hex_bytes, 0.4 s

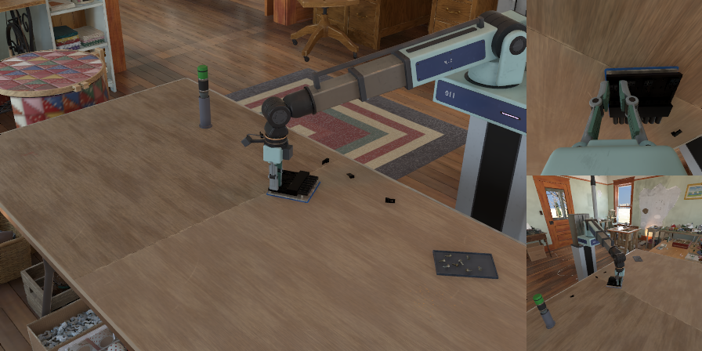R 29 1003 1679, 0 100 -1, 37 1 93, 16. Base. Camera 1040, 0 50 86, 100 1 0

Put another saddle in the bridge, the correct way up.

916A036E38137A5BFFD46800800800
